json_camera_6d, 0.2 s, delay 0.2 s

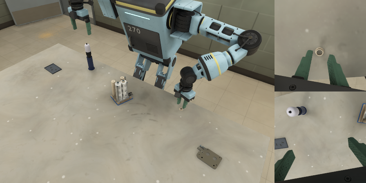R -320 -357 1119, 0 74 68, 81 39 -43, 110. L 255 73 1113, 0 74 68, -60 -54 59, 32. Base. Camera 853, 0 -74 -67
{"right": {"position": [-0.320, -0.357, 1.119], "rotation": [0.581, -0.550, 0.600, 0.814, 0.392, -0.429], "gripper": 0.110}, "left": {"position": [0.255, 0.073, 1.113], "rotation": [-0.801, 0.404, -0.442, -0.599, -0.544, 0.588], "gripper": 0.032}, "base": [0.000, 0.000, 0.000]}

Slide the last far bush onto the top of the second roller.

{"right": {"position": [-0.320, -0.357, 1.119], "rotation": [0.581, -0.550, 0.600, 0.814, 0.392, -0.429], "gripper": 0.110}, "left": {"position": [0.260, 0.085, 1.129], "rotation": [-0.806, 0.396, -0.441, -0.592, -0.542, 0.597], "gripper": 0.032}, "base": [0.000, 0.000, 0.000]}
